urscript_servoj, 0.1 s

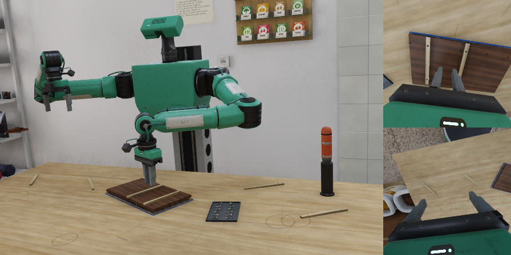R joints 87 63 -60 117 -78 115 -124, 473 -333 310, 0 0 -100, 0 100 0, 110. L joints 75 38 -80 95 78 -90 30, 616 182 70, 1 0 -100, -44 -90 0, 24. Torso joints 561. Base. Camera 1797 937 528, -88 -43 -19, -42 90 -8
servoj([1.5254, 1.1033, -1.0521, 2.0429, -1.3600, 2.0008, -2.1609]) # right
rq_move(0) # right
servoj([1.3053, 0.6620, -1.4043, 1.6596, 1.3528, -1.5779, 0.5198]) # left
rq_move(200) # left
set_torso([0.561])
set_base([0.000, 0.000, 0.0000])

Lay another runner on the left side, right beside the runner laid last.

servoj([1.3045, 0.7597, -1.3837, 1.6806, 1.3711, -1.5813, 0.3992]) # left
rq_move(195) # left
set_base([0.000, 0.000, -0.0002])
